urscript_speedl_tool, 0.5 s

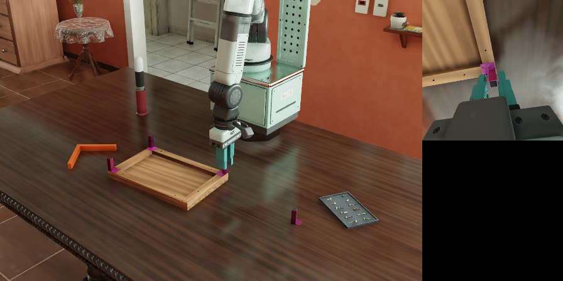R 38 753 1327, 0 100 2, 59 -2 81, 22. Camera 815, 0 46 89, 100 0 0

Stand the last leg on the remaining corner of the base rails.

speedl(in_tool([-0.049, -0.014, -0.079, 0.01, -0.10, -0.06]), a=5)
rq_move(146)
